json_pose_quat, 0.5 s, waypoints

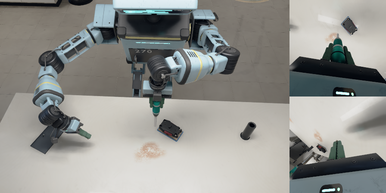R 578 -293 82, 1 64 -77, -31 -73 -61, 2. L 528 28 286, 1 0 -100, 0 100 0, 32. Base. Camera 1127 16 1073, -63 -4 -78, -6 100 0
{"right": {"position": [0.578, -0.293, 0.082], "rotation": [0.338, -0.928, 0.149, 0.048], "gripper": 0.002}, "left": {"position": [0.528, 0.028, 0.286], "rotation": [0.006, 0.000, 1.000, -0.002], "gripper": 0.032}, "base": [0.000, 0.000, 0.000]}

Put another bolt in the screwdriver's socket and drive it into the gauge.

{"right": {"position": [0.560, -0.187, 0.085], "rotation": [0.473, -0.859, -0.170, -0.099], "gripper": 0.000}, "left": {"position": [0.528, 0.028, 0.287], "gripper": 0.000}}
